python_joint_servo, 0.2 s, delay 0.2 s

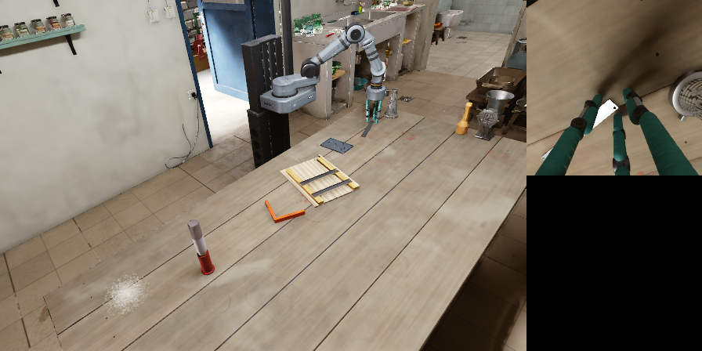R joints -61 24 45 109 -7 30 12, 423 358 774, 0 1 -100, -30 96 1, 44. Torso joints 709. Base. Camera 1295 -1214 1657, -64 51 -58, 67 73 -10
arm.servo_j([-1.063, 0.412, 0.786, 1.908, -0.122, 0.515, 0.212])
arm.gripper.move(0.044)
torso.move(0.709)
base.move(0.000, 0.000, 0.000)

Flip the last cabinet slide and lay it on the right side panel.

arm.servo_j([-1.066, 0.412, 0.787, 1.907, -0.134, 0.516, 0.225])
arm.gripper.move(0.027)
